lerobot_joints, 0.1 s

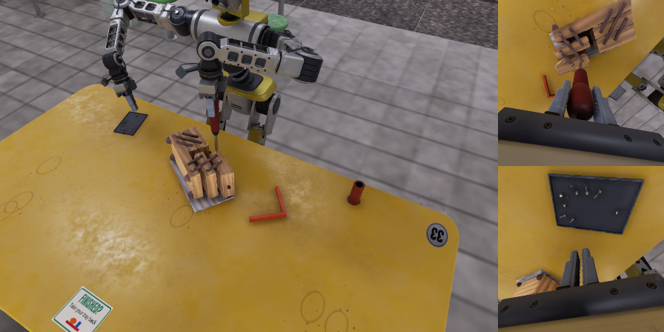R joints 58 93 -80 120 -82 55 81, 324 -334 97, 11 35 -93, -85 -45 -27, 6. L joints 110 39 -86 95 -72 104 -11, 440 164 349, 1 -1 -100, -94 -34 -1, 34. Torso joints 398. Base. Camera 1148 668 1008, -60 -32 -73, -47 88 0
{"right_j1.pos": 57.9, "right_j2.pos": 93.0, "right_j3.pos": -80.2, "right_j4.pos": 120.1, "right_j5.pos": -81.9, "right_j6.pos": 55.3, "right_j7.pos": 80.7, "right_grip.pos": 6, "left_j1.pos": 109.9, "left_j2.pos": 39.0, "left_j3.pos": -85.6, "left_j4.pos": 95.0, "left_j5.pos": -72.4, "left_j6.pos": 104.0, "left_j7.pos": -11.1, "left_grip.pos": 31, "t1.pos": 398.1, "forward.pos": 0.0, "left.pos": 0.0, "turn_left.pos": 0.0}

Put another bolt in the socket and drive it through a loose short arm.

{"right_j1.pos": 57.5, "right_j2.pos": 92.0, "right_j3.pos": -79.0, "right_j4.pos": 120.1, "right_j5.pos": -88.8, "right_j6.pos": 59.2, "right_j7.pos": 98.7, "right_grip.pos": 7, "left_j1.pos": 110.0, "left_j2.pos": 39.1, "left_j3.pos": -85.5, "left_j4.pos": 95.2, "left_j5.pos": -72.4, "left_j6.pos": 103.9, "left_j7.pos": -11.1, "left_grip.pos": 0, "t1.pos": 398.2, "forward.pos": -0.2, "left.pos": 0.0, "turn_left.pos": 0.0}
